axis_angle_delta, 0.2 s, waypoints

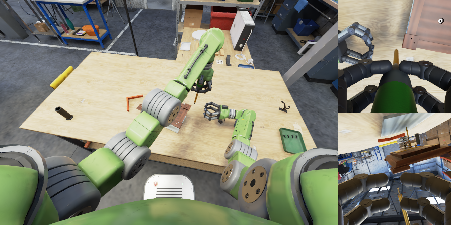R 540 -223 118, 26 96 -11, -93 28 23, 13, tips 18 -15 130, 18 15 130, -18 14 130, -18 -14 131. L 560 -160 280, 0 -3 -100, 30 95 -3, 7, tips 19 12 130, 18 -11 130, -18 -8 129, -18 10 129. Base. Camera 105 -4 754, 54 1 -84, 1 -100 0

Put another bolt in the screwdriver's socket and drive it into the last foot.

right position: 0.1 -0.6 -0.9; rotation: -0.18 0.97 -0.16 18.2; gripper: 1.3; thumb: 0.0 0.0 0.0; index: 0.0 0.0 0.0; middle: 0.0 0.1 0.0; ring: 0.0 0.0 0.0
left position: 1.8 4.7 0.1; rotation: 0.02 0.15 0.99 3.6; gripper: 0.0; thumb: 0.0 -1.1 -0.8; index: -0.1 2.3 -2.0; middle: -0.1 1.8 -1.2; ring: -0.1 -2.4 -2.3
base: 0.0 0.0 0.0
